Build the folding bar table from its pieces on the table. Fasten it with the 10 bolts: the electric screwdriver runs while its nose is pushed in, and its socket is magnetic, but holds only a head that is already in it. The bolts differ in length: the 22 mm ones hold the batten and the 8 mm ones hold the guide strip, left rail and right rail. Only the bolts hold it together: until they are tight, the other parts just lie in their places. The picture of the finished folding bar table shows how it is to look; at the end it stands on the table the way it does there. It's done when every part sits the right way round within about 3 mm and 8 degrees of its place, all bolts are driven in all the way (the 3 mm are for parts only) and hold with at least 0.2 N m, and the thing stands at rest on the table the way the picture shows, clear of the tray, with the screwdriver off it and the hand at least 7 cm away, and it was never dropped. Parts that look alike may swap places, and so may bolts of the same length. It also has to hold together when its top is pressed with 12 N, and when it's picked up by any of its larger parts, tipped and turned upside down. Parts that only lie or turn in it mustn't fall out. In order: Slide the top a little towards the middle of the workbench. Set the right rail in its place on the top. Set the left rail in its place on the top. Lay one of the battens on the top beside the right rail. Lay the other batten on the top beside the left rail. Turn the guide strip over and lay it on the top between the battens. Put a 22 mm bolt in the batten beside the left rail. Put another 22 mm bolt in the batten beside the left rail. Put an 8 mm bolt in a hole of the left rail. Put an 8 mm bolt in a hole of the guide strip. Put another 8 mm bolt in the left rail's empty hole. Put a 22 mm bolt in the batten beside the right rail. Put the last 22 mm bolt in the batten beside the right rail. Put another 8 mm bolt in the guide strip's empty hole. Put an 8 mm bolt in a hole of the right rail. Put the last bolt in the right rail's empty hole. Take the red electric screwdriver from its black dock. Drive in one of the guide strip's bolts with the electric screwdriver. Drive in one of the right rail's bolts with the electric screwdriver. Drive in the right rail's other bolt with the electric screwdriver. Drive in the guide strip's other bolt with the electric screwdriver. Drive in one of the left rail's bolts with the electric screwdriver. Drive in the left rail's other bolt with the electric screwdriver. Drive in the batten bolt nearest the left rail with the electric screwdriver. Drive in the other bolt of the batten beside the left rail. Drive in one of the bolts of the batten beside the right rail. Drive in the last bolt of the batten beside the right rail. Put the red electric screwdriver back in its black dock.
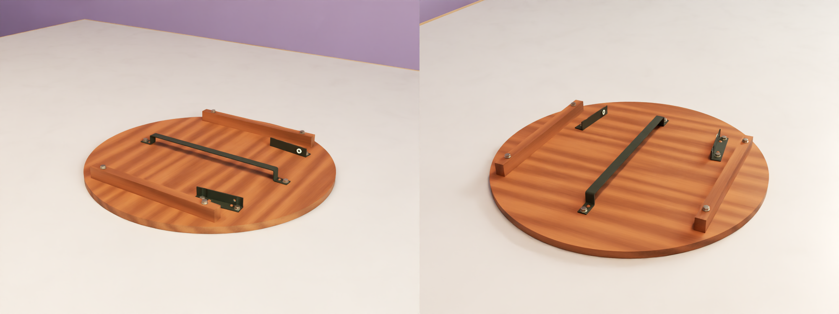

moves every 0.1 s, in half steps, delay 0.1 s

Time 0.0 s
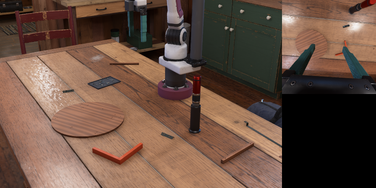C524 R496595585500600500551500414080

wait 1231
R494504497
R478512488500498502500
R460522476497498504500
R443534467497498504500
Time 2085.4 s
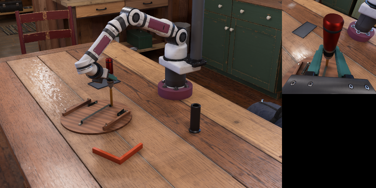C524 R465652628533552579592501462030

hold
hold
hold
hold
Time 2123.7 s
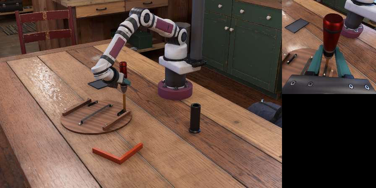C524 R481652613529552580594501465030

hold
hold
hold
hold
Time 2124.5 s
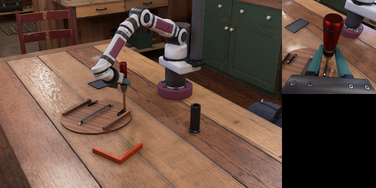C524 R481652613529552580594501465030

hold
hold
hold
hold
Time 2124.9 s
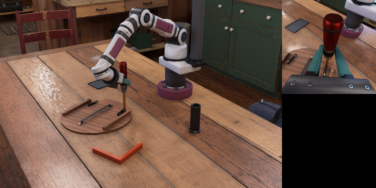C524 R481652613529552580594501465030

hold
hold
hold
hold
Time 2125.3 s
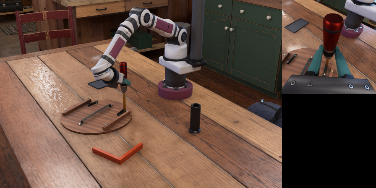C524 R481652613529552580594501465030

hold
hold
hold
hold
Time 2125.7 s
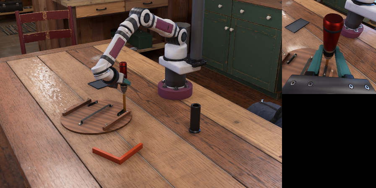C524 R481652613529552580594501465030

hold
hold
hold
hold
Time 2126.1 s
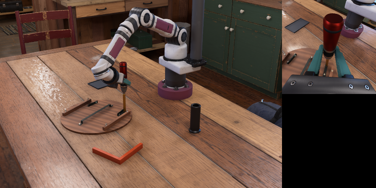C524 R481652613529552580594501465030

hold
hold
hold
hold
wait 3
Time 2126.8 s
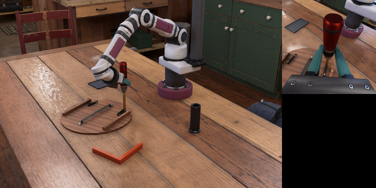C524 R481652613529552580594501465030

hold
hold
hold
hold
R500504500
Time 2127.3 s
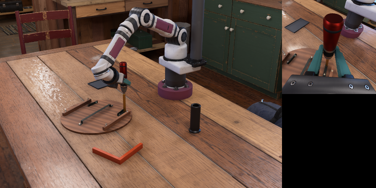C524 R481652613529552580594501465030

hold
R500504500
hold
R500504500
hold
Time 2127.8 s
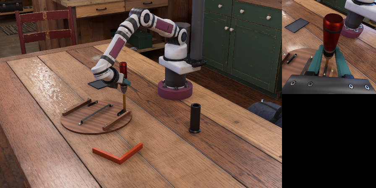C524 R481652613529552580594501465030

R500506500
hold
hold
hold
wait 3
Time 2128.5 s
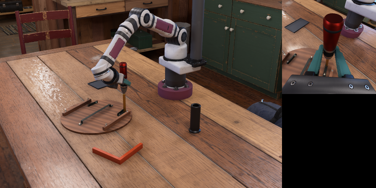C524 R481652613529552580594501465030

hold
hold
hold
hold
hold
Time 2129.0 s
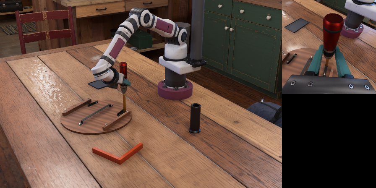C524 R481652613529552580594501465030

hold
hold
hold
hold
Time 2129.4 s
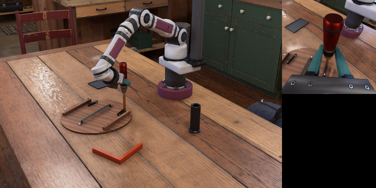C524 R481652613529552580594501465030

hold
hold
hold
hold
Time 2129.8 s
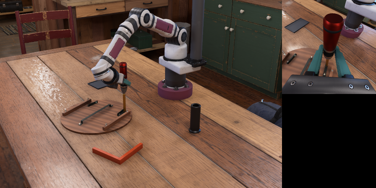C524 R481652613529552580594501465030

R502506500
hold
hold
hold
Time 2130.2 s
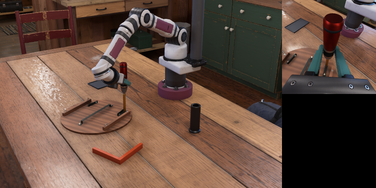C524 R481652613529552580594502465030

hold
hold
hold
hold
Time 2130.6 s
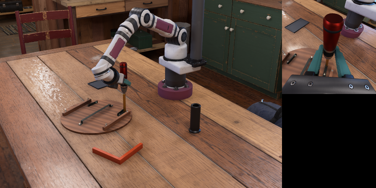C524 R481652613529552580594502465030

hold
hold
hold
hold
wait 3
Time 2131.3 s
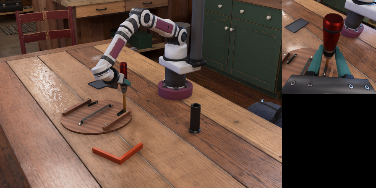C524 R481652613529552580594502465030

R500504502
R500500502
R500498500
hold
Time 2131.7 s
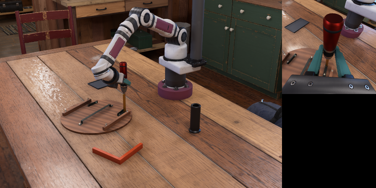C524 R481652613529552580594501465030

R500506500
R500510500
hold
hold
